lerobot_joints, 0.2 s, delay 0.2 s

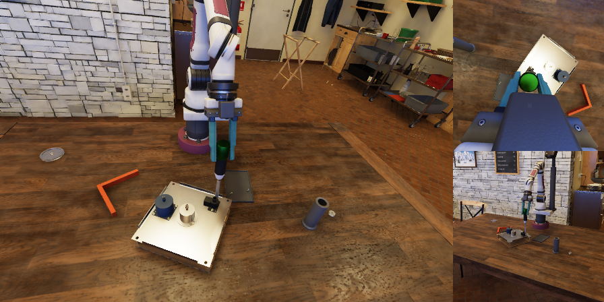R joints -5 1 122 -12 43 -11, 370 30 997, 35 3 -94, 8 -100 0, 34. Camera 755 -66 1329, -75 20 -62, 17 98 11
{"j1.pos": -4.8, "j2.pos": 0.8, "j3.pos": 121.6, "j4.pos": -11.8, "j5.pos": 43.2, "j6.pos": -10.5, "grip.pos": 42}

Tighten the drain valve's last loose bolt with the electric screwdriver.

{"j1.pos": -4.7, "j2.pos": 1.6, "j3.pos": 122.8, "j4.pos": -11.2, "j5.pos": 40.9, "j6.pos": -10.0, "grip.pos": 1}
